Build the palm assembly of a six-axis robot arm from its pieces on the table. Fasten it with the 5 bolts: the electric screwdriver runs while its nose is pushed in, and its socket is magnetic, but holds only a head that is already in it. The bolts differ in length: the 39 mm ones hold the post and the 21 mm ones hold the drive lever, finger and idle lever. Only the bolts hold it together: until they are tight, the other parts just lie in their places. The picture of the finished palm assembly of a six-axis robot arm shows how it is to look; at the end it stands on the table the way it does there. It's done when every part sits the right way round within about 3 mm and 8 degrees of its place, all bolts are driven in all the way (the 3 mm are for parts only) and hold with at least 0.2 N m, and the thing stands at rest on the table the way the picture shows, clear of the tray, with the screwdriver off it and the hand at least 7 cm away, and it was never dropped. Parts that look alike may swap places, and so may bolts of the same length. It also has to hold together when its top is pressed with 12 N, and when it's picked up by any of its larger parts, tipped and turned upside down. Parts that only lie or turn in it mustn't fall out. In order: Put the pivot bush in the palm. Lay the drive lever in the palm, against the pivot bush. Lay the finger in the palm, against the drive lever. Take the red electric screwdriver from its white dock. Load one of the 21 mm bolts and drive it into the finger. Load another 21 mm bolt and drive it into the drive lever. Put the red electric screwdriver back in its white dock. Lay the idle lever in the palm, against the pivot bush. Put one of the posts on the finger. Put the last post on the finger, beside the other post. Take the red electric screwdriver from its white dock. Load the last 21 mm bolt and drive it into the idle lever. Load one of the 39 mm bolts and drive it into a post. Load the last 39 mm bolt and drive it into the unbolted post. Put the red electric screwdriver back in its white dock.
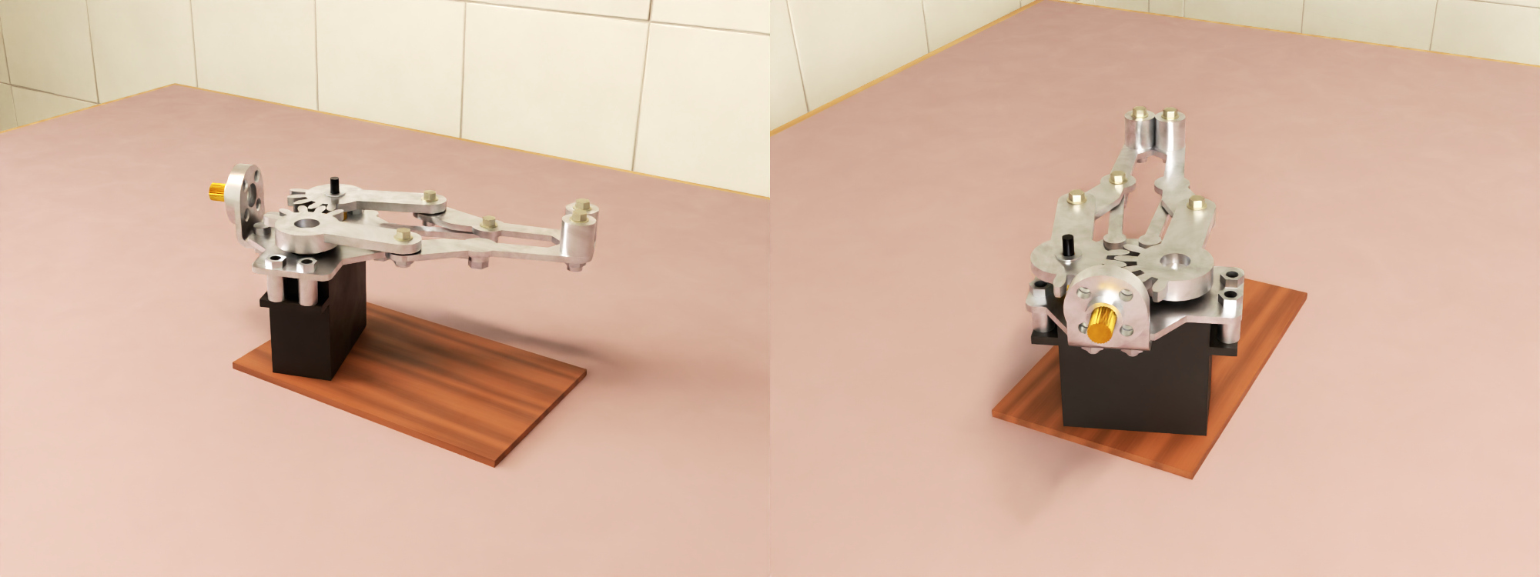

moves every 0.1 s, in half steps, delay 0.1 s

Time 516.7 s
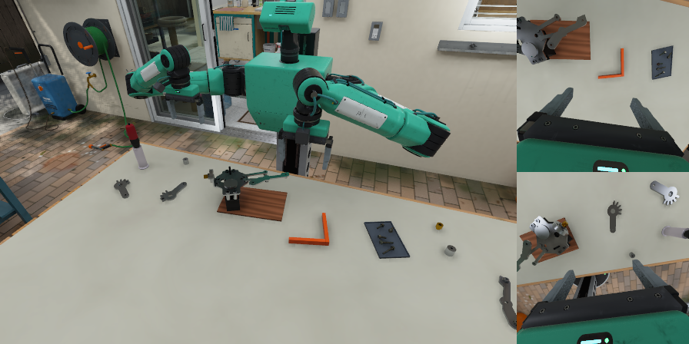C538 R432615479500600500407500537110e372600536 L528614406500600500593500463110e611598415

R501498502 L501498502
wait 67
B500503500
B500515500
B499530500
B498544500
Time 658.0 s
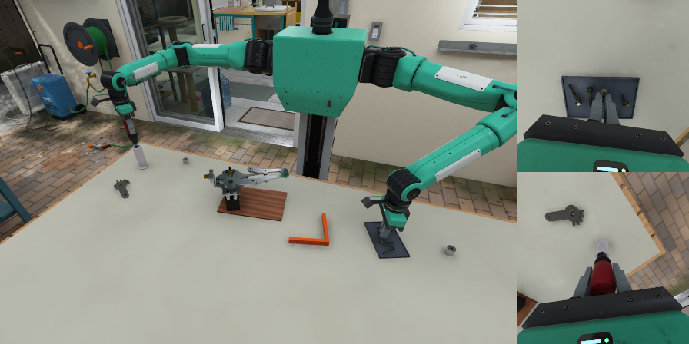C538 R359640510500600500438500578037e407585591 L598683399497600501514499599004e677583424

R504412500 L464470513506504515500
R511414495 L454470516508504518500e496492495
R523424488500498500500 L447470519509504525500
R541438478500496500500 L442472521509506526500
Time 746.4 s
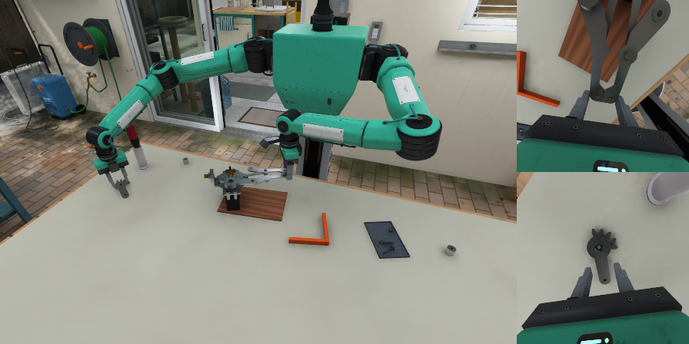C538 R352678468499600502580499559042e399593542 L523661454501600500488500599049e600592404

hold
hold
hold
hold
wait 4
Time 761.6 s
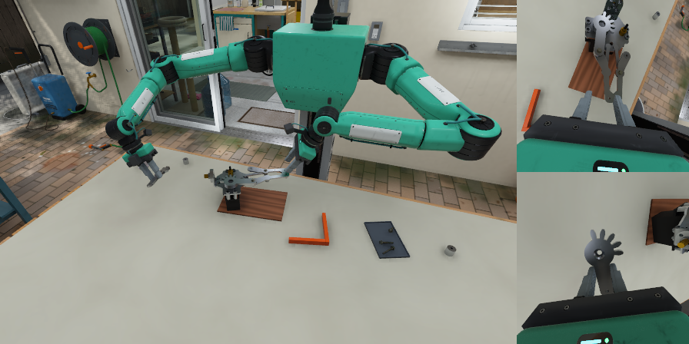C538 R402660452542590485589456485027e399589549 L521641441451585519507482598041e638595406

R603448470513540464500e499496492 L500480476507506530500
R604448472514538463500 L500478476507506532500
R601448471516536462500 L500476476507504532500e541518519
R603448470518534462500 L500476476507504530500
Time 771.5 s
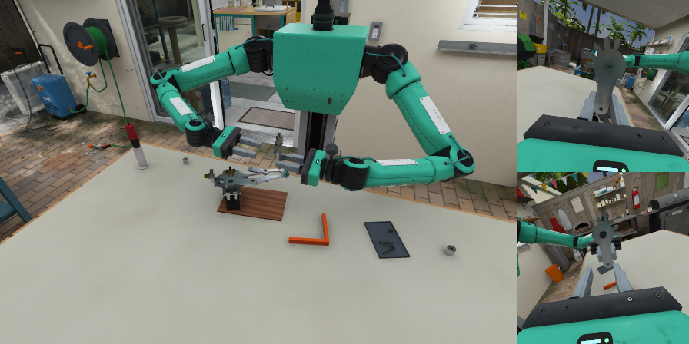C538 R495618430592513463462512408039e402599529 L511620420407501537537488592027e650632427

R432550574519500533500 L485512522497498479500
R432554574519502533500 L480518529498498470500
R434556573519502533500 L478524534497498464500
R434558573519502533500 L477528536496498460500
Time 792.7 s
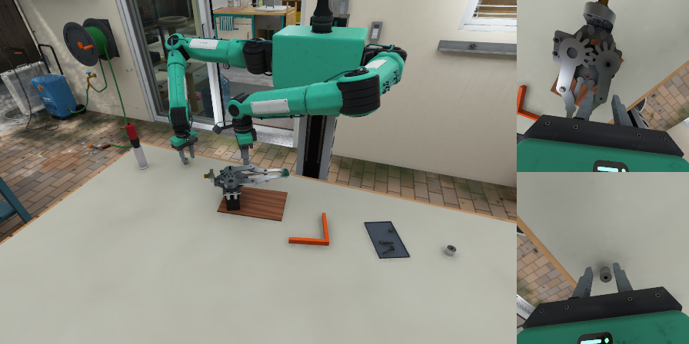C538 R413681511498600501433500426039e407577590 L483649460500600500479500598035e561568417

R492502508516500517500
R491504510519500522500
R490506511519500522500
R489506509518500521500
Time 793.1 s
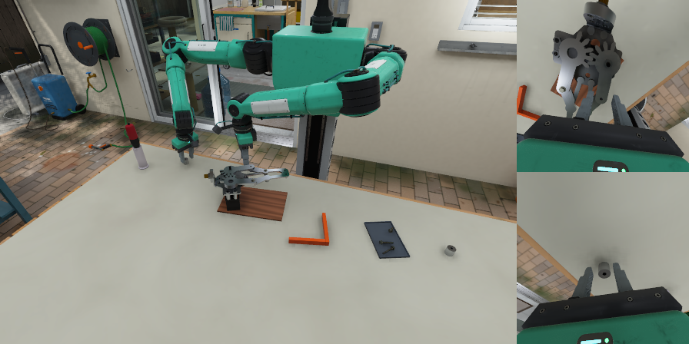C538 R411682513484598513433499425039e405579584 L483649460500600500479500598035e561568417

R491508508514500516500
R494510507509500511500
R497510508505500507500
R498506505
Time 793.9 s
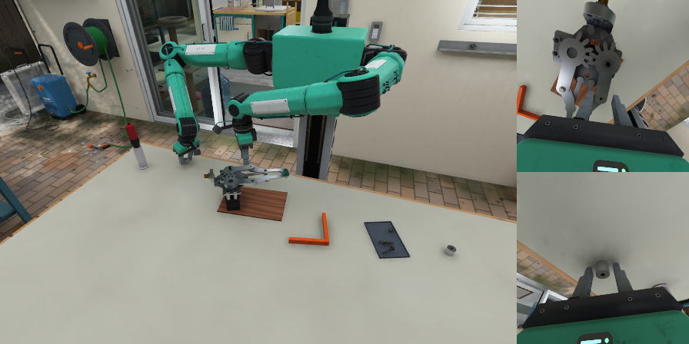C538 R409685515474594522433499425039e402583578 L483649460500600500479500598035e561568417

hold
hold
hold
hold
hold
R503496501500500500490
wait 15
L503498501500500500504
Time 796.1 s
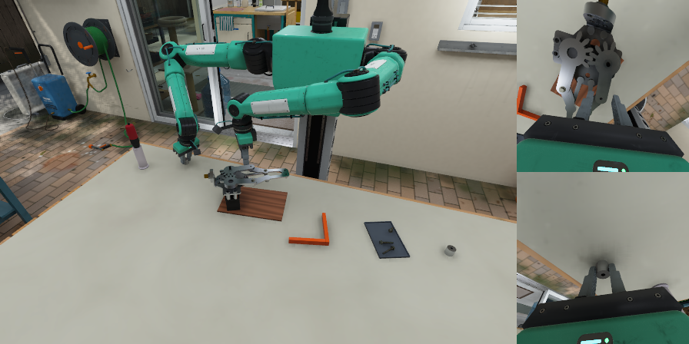C538 R409685515474594522433499425024e402582578 L483649460500600500479500598035e561568417

R503492501 L505496498502504504500
R506482499502502499500 L509492492504508509500
R517470488500502496500 L515488485510512518500
R529462476500504489500 L517486479512518523500
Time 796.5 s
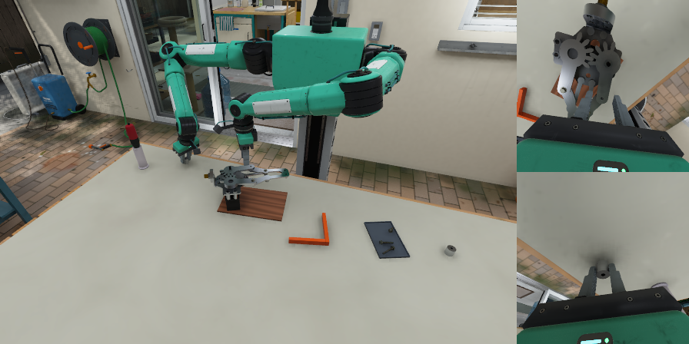C538 R409684515475594523433500426024e402582578 L484648460497600501482498598039e564568415

R545456463498506481500 L522484475513522529500
R557452451498508475500 L523480473515526535500
R568448440496510471500 L524478470514526537500
R574448435497512469500 L524478470514526537500
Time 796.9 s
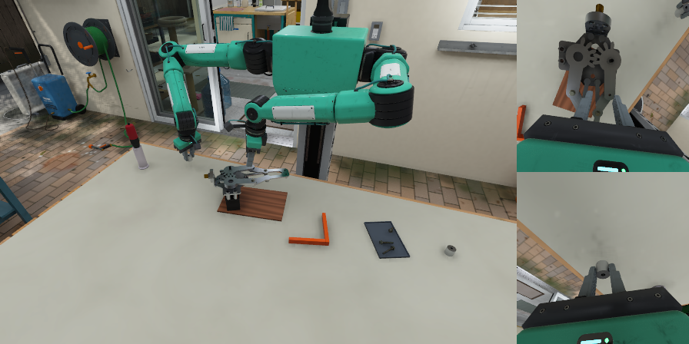C538 R417675507488597522431508428024e402582576 L488645454478597513499487599039e582572407

R578450433497512469500 L526476469512526538500
R578450433497512469500 L525474467511524539500
R577448431497512469500e491502445 L526474469509522540500
R575448432496510467500 L526476469508522542500
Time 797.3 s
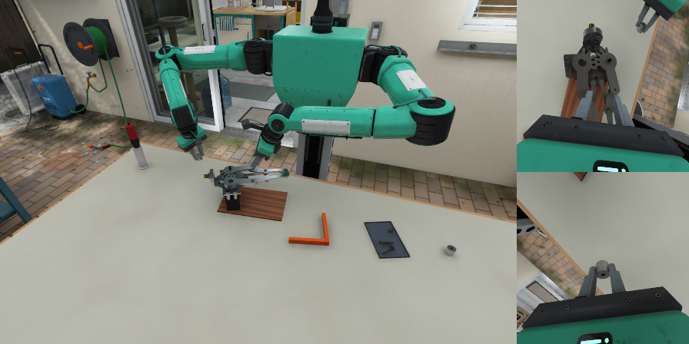C538 R433665493512597520428522434024e400584567 L492640447456585527522481596039e604582402

R576448434496510467500 L528476468506520543500
R577450436497512469500e493506444 L528478468504520544500
R576446434497512469500 L526472469502518545500
R576444434497512469500 L528472468502518545500
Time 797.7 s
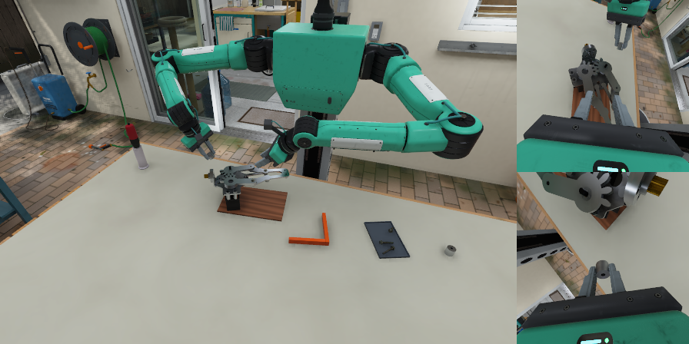C538 R449654478536592517430538439024e398585555 L498635440437567539542487590039e624593404

R576444434498510466500 L529468467502516545500
R576448434498510466500 L529474467500514546500
R575448432498512466500 L529474466501512548500
R575450432498512466500 L529472466499510548500
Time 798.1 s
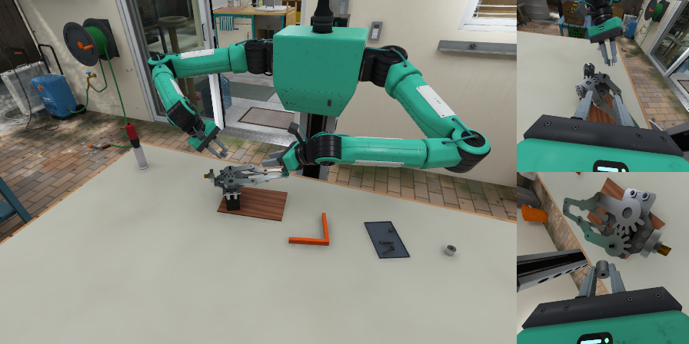C538 R465643464558581512437553444024e398586543 L503629433423544547554503584039e639609410

R575452432498510466500 L529472467499508548500
R575452432498510466500 L531470467499506548500
R577450431498510466500 L531470467499504548500
R574448430500510465500 L531470467498502549500
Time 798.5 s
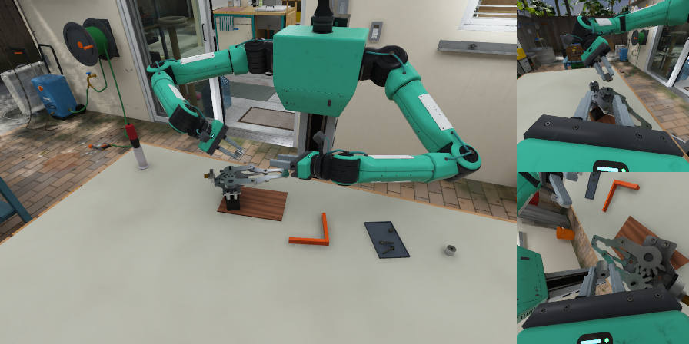C538 R481632449576564506448568448024e400591530 L510623425416516552554522581039e645626420

R572450431501512467500e520522437 L529470467498502549500
R572450431501512467500 L529470467499500546500
R572450431498510466500 L527474471499498542500
R571450434498508466500 L523478477498496536500e483536527
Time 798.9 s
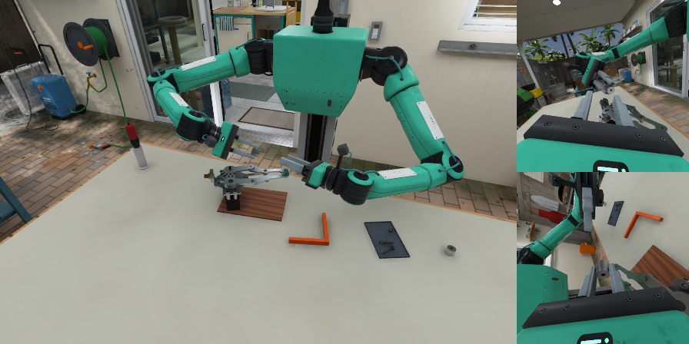C538 R496622434590543500462579452024e404595517 L516617417416487552543541580039e645640429

R564456441500508470500 L517484484498496525500
R553464451500508476500 L513490490500498515500
R538474466499506483500 L507494495501500508500
R523482479499504487500
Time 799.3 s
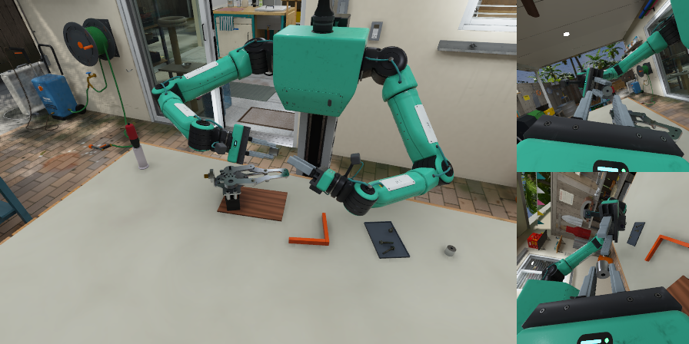C538 R510613421597523495478586454024e411602505 L520614413419471550533549581039e643645434

R511490491
hold
hold
hold
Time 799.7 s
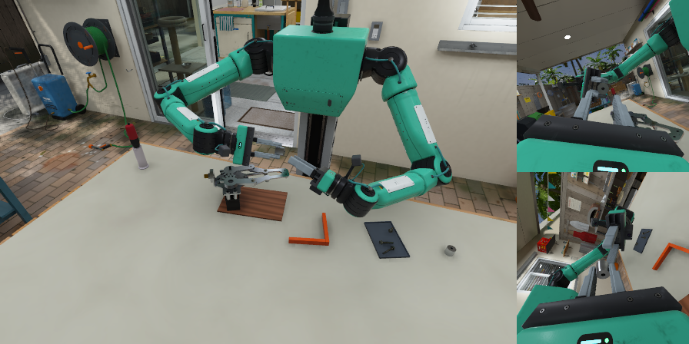C538 R513611417598517493482587454024e413604502 L520614412419470551532550581039e642646434

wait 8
L498496505
L492494508
L484490514498500501500
L478488519
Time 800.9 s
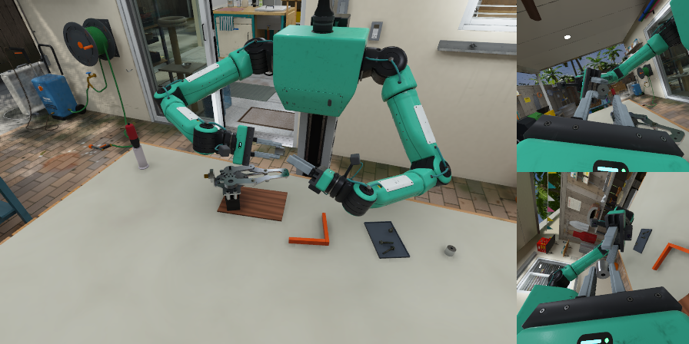C538 R513611417598517493482587454024e413604502 L519613413419470551532550581039e642646434

L476486519
L477486517499498498500
L482488514
L488492512
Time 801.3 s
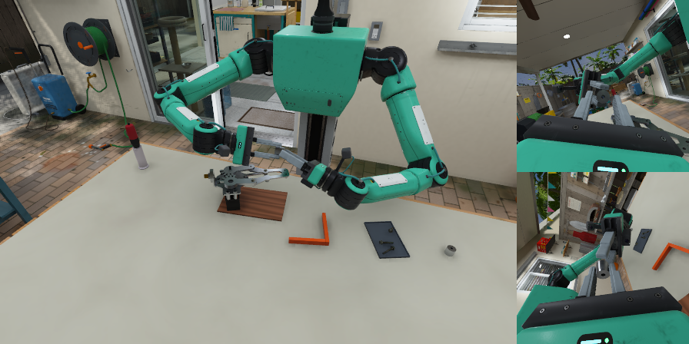C538 R513611417598517493482587454024e413604502 L514610417419471550532550580039e639646433

hold
hold
L501500502500500500479
hold
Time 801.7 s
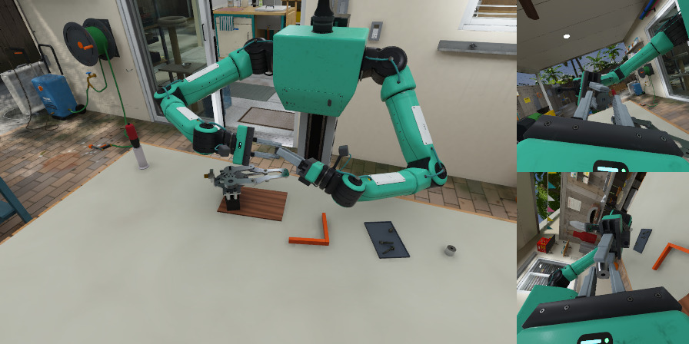C538 R513611417598517493482587454024e413604502 L512610418419471550532550580038e638646433

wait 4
L501498502498500501490
hold
hold
L502498504500500500500
hold
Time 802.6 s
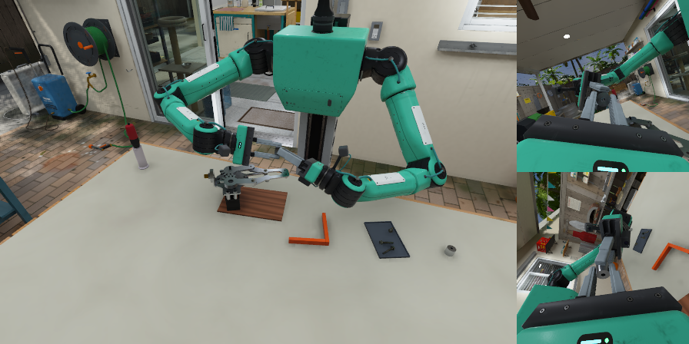C538 R513611417598518494481587453024e413604502 L512610418419471550532550580023e637646433

hold
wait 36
R501498502500500500515
R501498502500500500513
hold
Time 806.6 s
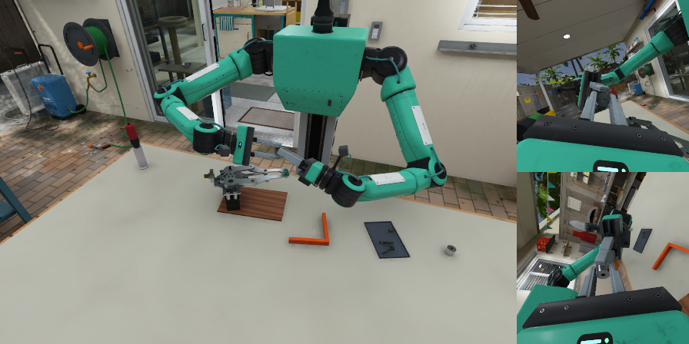C538 R513611418598517494482587454034e413604502 L512610418419471550532550580023e637646433

hold
R501498502
R493496503
R483494505
R470494507
R460492509 L501498502
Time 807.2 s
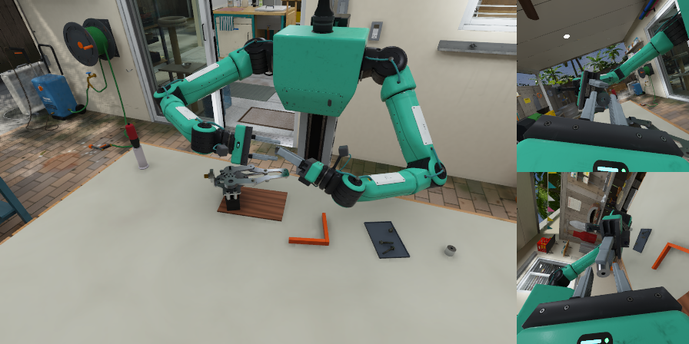C538 R511610418598517494482587454037e412604503 L512610418419471550532550580023e637646433

R447492514500500504500
R436492524501500508500 L501500502499500498500
R429492533500500511500 L502504505498500495500
R428492540501500513500 L503510512497502488500
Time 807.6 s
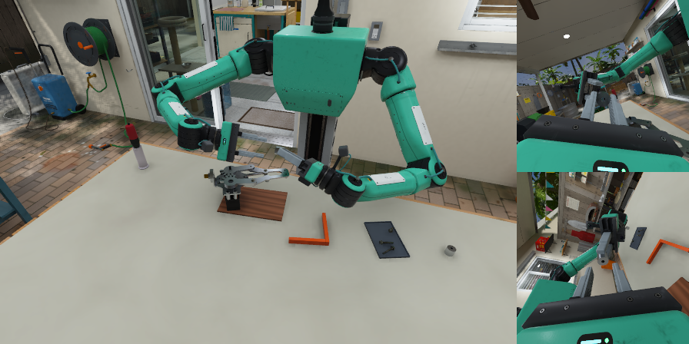C538 R500609420598520493479586454037e408601509 L512610418419471550532550580023e638646433

R425494548501500517500 L503518521496502480500
R425498553502500519500 L502526525492502473500
R426498554502498519500 L505534531489502465500
R425498553502498519500 L506538534489504459500
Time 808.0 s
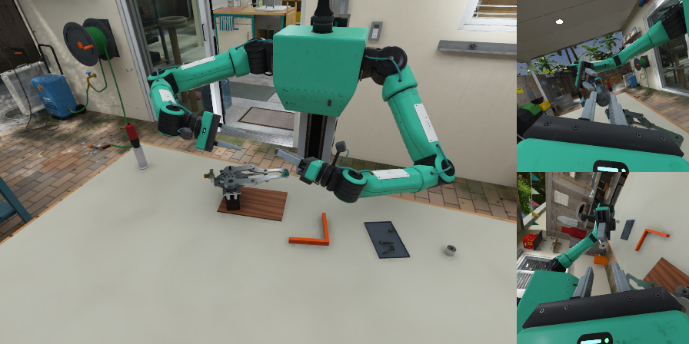C538 R483608430595531493469584455037e402594522 L512614421416484552540548578023e642641430

R423498553502500519500 L506540534488502457500
R423498553502500519500 L508540534488500457500
R423494553502498519500 L510540533489500459500
R423494553502498519500 L510540533489500459500e507430462
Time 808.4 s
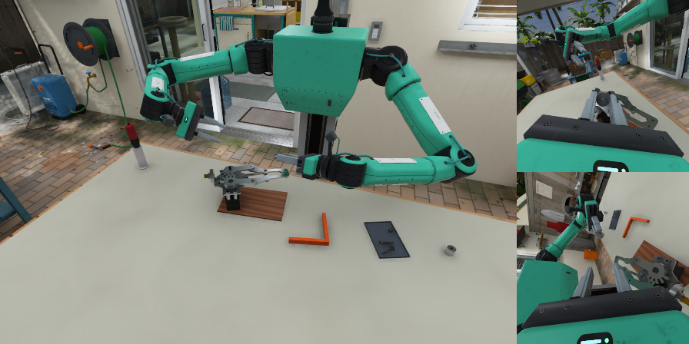C538 R467608441590544493458579456037e399588536 L513623428417514553554540574023e648628423

R423496553500500520500 L510540533489498459500
R423498553500500520500 L510538533486496458500
R425498553502498519500 L512538532486496458500
R425496553502498519500 L511536530486496458500
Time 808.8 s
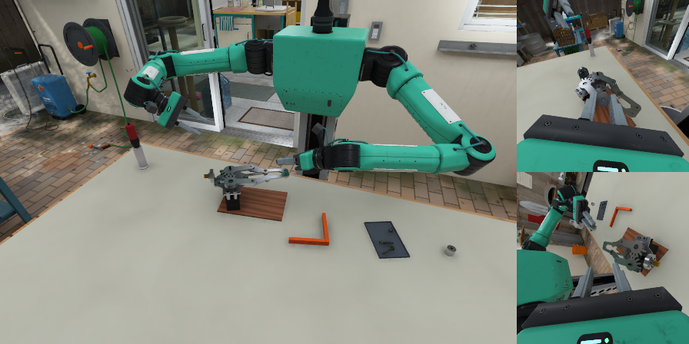C538 R450608452583556494447573456037e398584549 L515632435424543549563528572023e649614415

R424496551502500519500 L511536530487496460500
R422496552502500519500 L513536529487494460500
R424496551502500519500 L513536529487492460500
R427494547502500519500 L515536529484492459500
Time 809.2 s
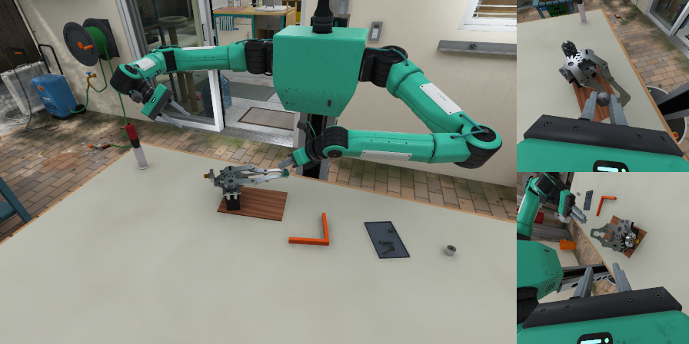C538 R433607463574567495438565457037e398581559 L517640441440568542567516572023e643603409

R437496541503500516500 L514536531482492460500
R452498534501498513500 L512534527484490463500
R467498523501498508500 L512528523486492467500
R482496514501500506500 L513522520488494473500
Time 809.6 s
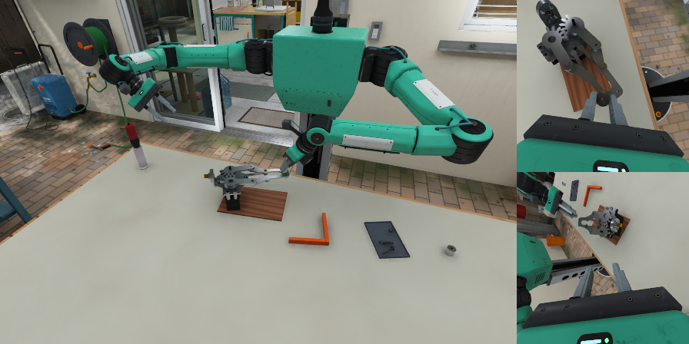C538 R418607472566575495431559457037e399580565 L519648447460587529566505575023e631597405

R494496507 L511516515492494482500
L507508510495496489500
L504502505
L503500503499500498500
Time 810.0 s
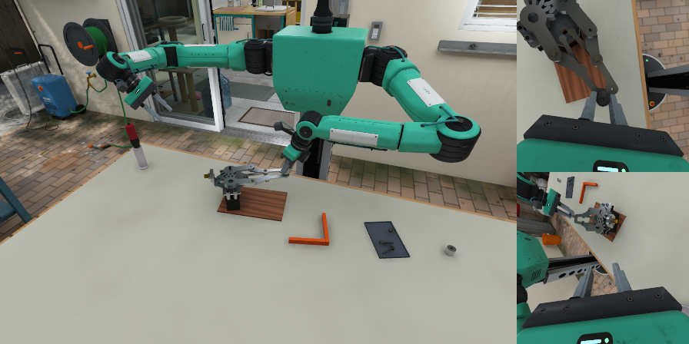C538 R416607474564576496430557457037e399579566 L521652450472594522563500578023e622594403

hold
hold
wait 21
L501500502
L502504504
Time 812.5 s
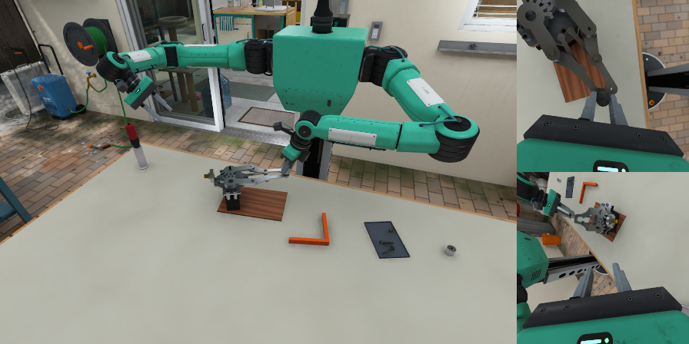C538 R416607474564576496430557457037e399579566 L521653450473594522563500578023e621594403

L503506503
L503506501
L503506501
L503506501
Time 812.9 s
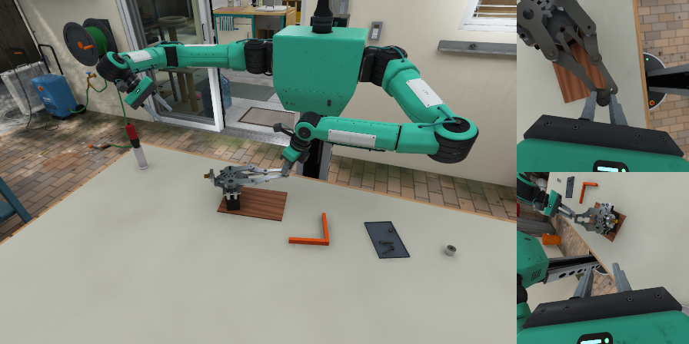C538 R416607474564576496430557457037e399579566 L521654451473594522563500578023e621595403

L503506501
L503504501
L502502504
L503504503
L503498501
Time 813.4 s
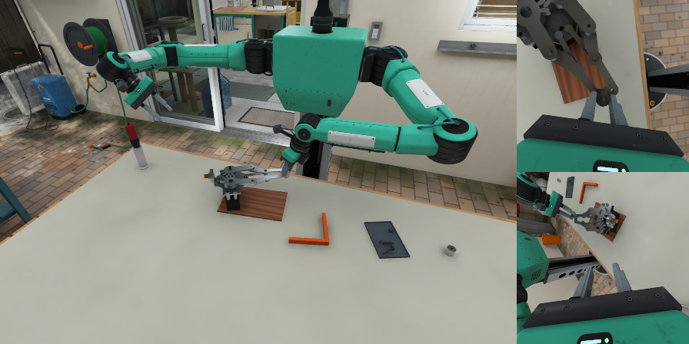C538 R416606474564576496430557457037e399579566 L521655451473594522563500578023e621596403

hold
hold
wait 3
L503498501500500500514
L503498501500500500508
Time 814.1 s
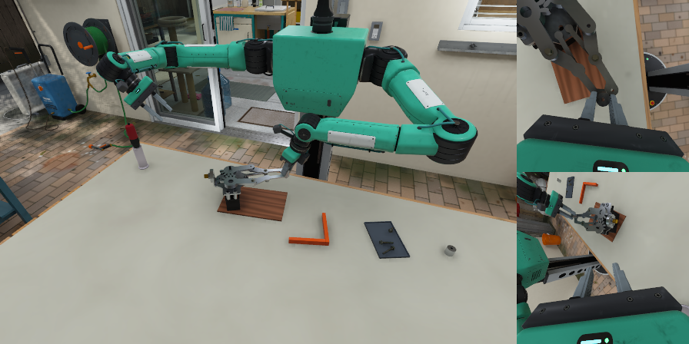C538 R416607474564576496430557457037e399579566 L521655451473594522563500578023e621596403

hold
hold
L504494500
L506484499
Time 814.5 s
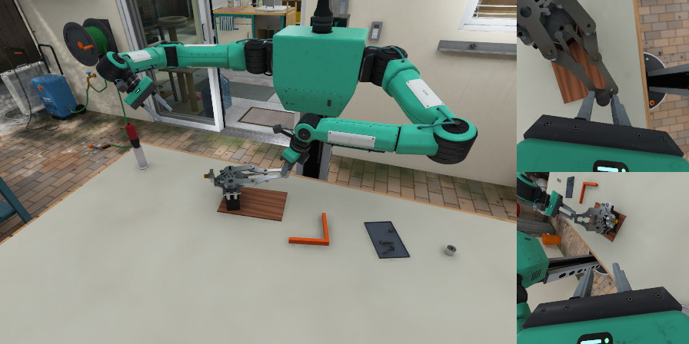C538 R416607474564576496430557457037e399579566 L521655451473594522563500578031e621596403

L509476496
L511470495
L511468495
L511472495
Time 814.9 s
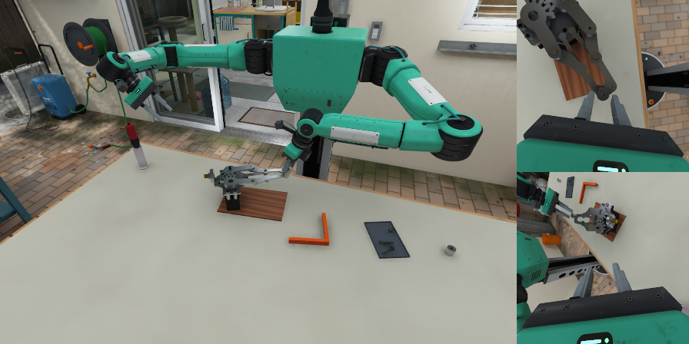C538 R416607474564576496430557457037e399579566 L522650450473594522563500578031e623593403

L509478496
L505486498
hold
hold
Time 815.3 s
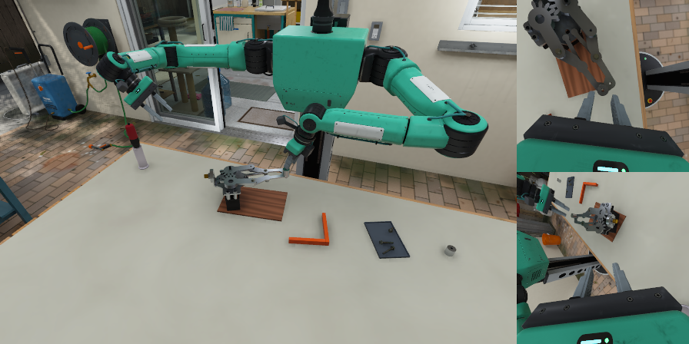C538 R416607474564576496430557457037e399579566 L523646449473594522563500578031e625591403

hold
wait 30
L506500499500500500507
L515502494498502501500
L530506485496506500500
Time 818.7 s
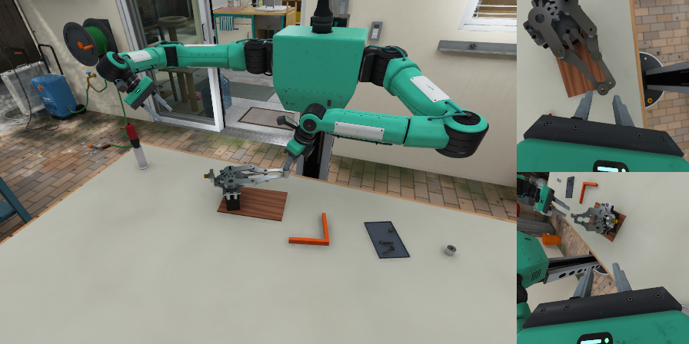C538 R416607474564576496430557457037e399579566 L524646448474594522563500578038e625591403

L548510475495508498500
L564514466495510498500
L579518457493512499500
L589520450492514497500e591490523
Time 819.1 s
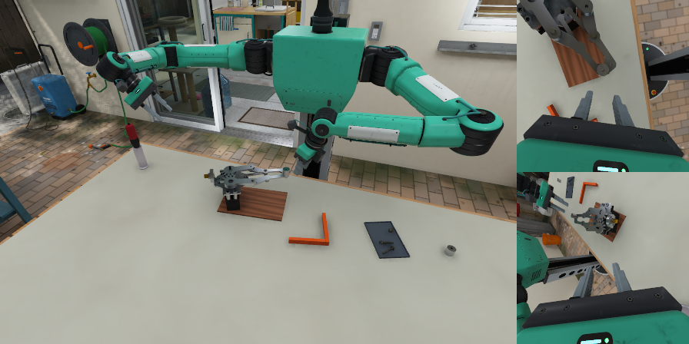C538 R416607474564576496430557457037e399579566 L534649442476595520568502573038e635590405

L593522448492516497500
L591522449492516497500
L591524449492514497500
L591522449491514495500
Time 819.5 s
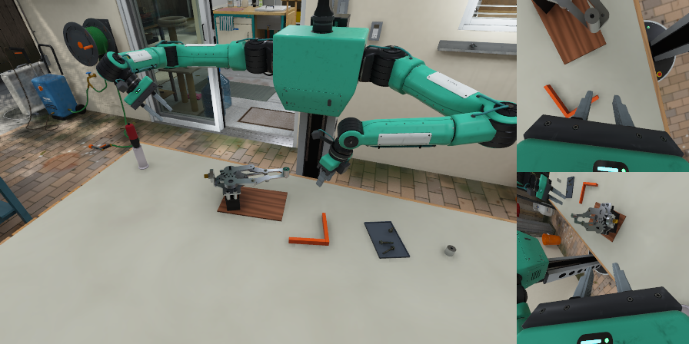C538 R416606474564576496430557457037e399579566 L554654431479596516576505565038e655589411

L593522448491516495500e572486540
L593520448494516496500
L590520447494514496500
L590522447491514495500
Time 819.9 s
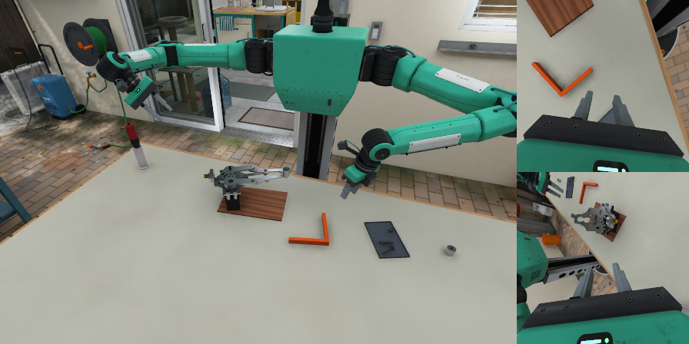C538 R416606474564576496430557457037e399579566 L573659420483598514583506556038e671587420

L589522448491516495500
L589522450494516496500
L592522451494516496500
L591522449493516494500
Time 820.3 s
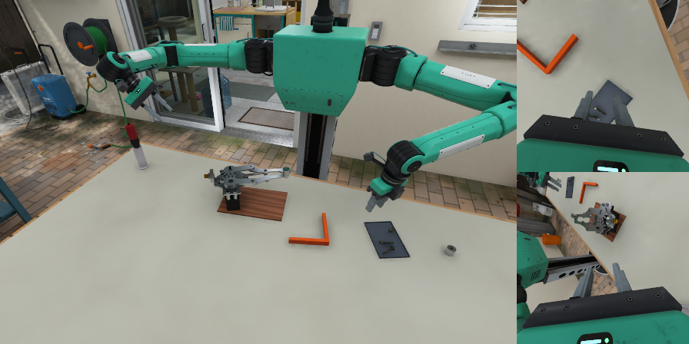C538 R416606474564576496430557457037e399579566 L592664408488599510589506546038e683586430

L589520450493516494500
L589522450493514494500
L591522449494514496500
L591520449494516496500e521490523
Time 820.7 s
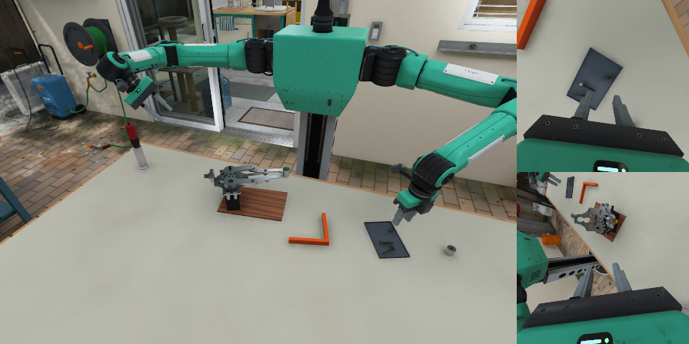C538 R416606474564576496430557457037e399579566 L611669397492599507594505535038e691585438

L593520448493516494500
L590520447493516494500
L588524451495514493500
L582528453495514493500
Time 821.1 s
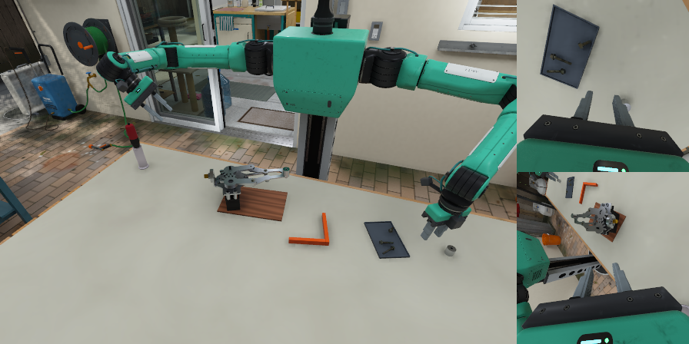C538 R416606473564576496430557457037e399580566 L630673386496600503597503523038e695584444

L572528460494512496500
L556524469497510497500
L539520481497506497500
L521514489497504497500
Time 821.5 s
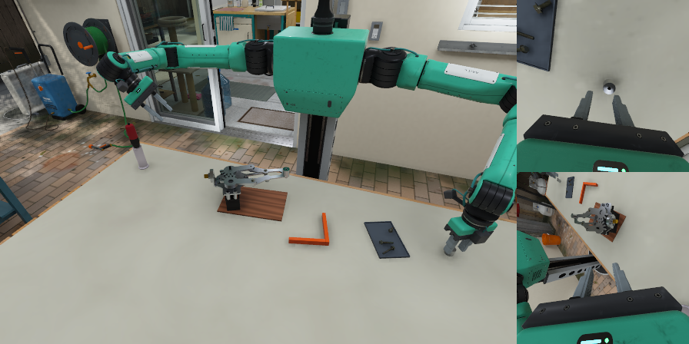C538 R416606473564576496430557457037e399580566 L644679378499600501599501515038e696585445

L511506495
hold
hold
L499498503
hold
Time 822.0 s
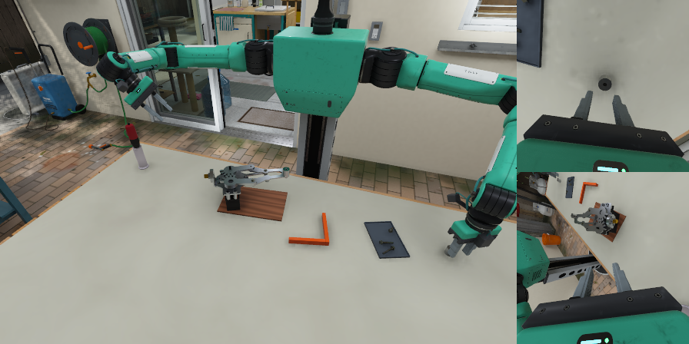C538 R416606473564576496430557457037e399580566 L646681377500600500599500514038e696585445

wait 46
L501498502503500501500
L500500504505500502500
L499500507512500501500
L500502511516500502500
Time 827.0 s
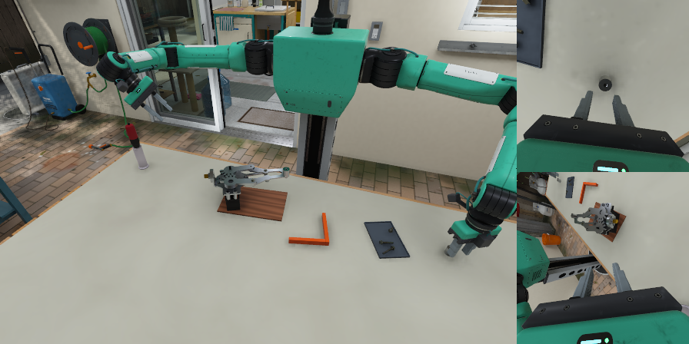C538 R416606474564576496430557457037e399580566 L646681377499600502599501514038e696585444

L499502513523500503500
L501504517528500503500
L498506516528500505500
L498508516526500504500
